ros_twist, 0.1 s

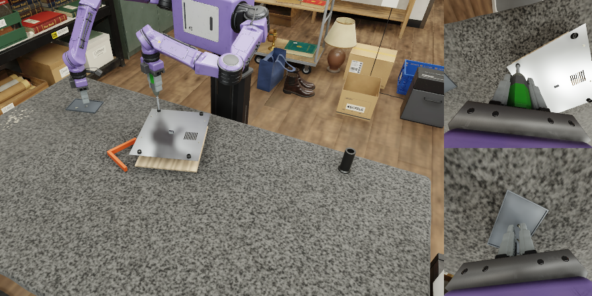R 531 -381 41, 2 -1 -100, 46 89 0, 12. L 417 -9 194, -2 1 -100, 18 98 0, 33. Base. Camera 1252 940 919, -62 -45 -65, -60 80 1

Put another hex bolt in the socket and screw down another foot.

right_twist: {linear: {x: 0.041, y: -0.022, z: 0.010}, angular: {x: -0.04, y: -0.03, z: 0.00}}
right_gripper: {position: 0.012}
left_twist: {linear: {x: 0.000, y: 0.000, z: 0.000}, angular: {x: 0.00, y: 0.00, z: 0.00}}
left_gripper: {position: 0.023}
cmd_vel: {linear: {x: 0.000, y: 0.000}, angular: {z: 0.00}}
